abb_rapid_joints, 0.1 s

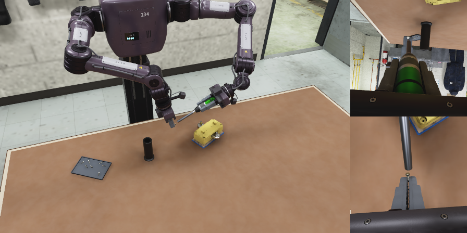R joints 87 13 -107 92 -58 -1 -102, 436 61 864, 0 25 -97, 100 0 0, 2. L joints 89 73 -121 99 -22 51 41, 439 201 936, -1 -90 -43, 100 -1 -1, 29. Torso joints 752. Base. Camera 1359 -214 1736, -72 23 -65, 31 95 -1
T_ROB_R: MoveAbsJ [86.6,13.3,-107.2,92.0,-57.8,-1.2,-102.0], vmax, fine, tool0;
T_ROB_R: g_MoveTo 1.8;
T_ROB_L: MoveAbsJ [89.2,72.6,-121.2,99.0,-21.6,50.7,41.5], vmax, fine, tool0;
T_ROB_L: g_MoveTo 29.4;
Set_torso [752.1];
Set_base [0.0,0.0,0.0];

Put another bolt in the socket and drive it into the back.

T_ROB_R: g_MoveTo 0.2;
T_ROB_L: MoveAbsJ [88.9,72.6,-121.2,99.0,-21.4,50.6,41.5], vmax, fine, tool0;
T_ROB_L: g_MoveTo 0.0;
Set_base [0.0,0.1,0.0];
